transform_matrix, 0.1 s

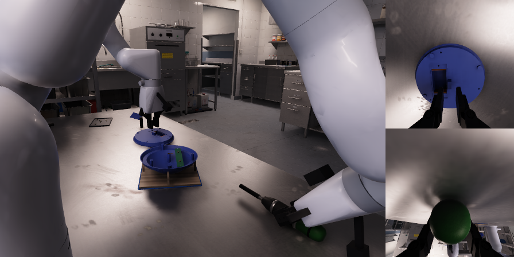R 511 -363 32, 0 69 -72, -100 0 -1, 52. L 486 266 80, 3 6 -100, -97 -22 -4, 22. Camera 101 -587 343, 54 79 -30, 83 -56 1
right matrix: 0.004 -1.000 0.005 0.511 -0.719 0.000 0.695 -0.363 -0.695 -0.006 -0.719 0.032; gripper: 0.052
left matrix: 0.222 -0.975 0.029 0.486 -0.974 -0.220 0.057 0.266 -0.049 -0.041 -0.998 0.080; gripper: 0.022

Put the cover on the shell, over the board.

right matrix: 0.004 -1.000 0.005 0.510 -0.718 0.001 0.696 -0.363 -0.696 -0.006 -0.718 0.036
left matrix: 0.222 -0.975 0.029 0.486 -0.974 -0.220 0.057 0.266 -0.049 -0.040 -0.998 0.076; gripper: 0.023
